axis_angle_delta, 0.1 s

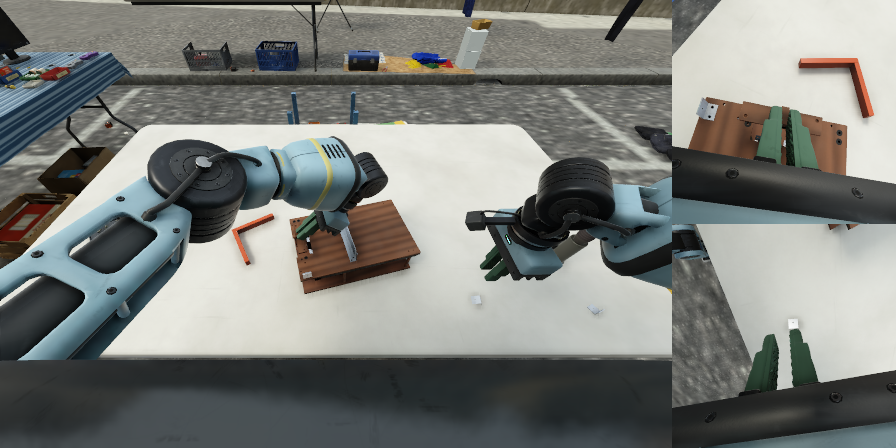R 378 -301 182, 0 -1 -100, 100 1 0, 14. L 504 81 135, -18 69 -71, 97 25 0, 7. Base. Camera 159 0 605, 62 0 -78, 0 -100 0

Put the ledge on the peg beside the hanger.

right position: 0.0 0.0 0.0
left position: 0.0 0.1 -0.4; rotation: -0.26 -0.95 -0.16 0.2; gripper: 0.0
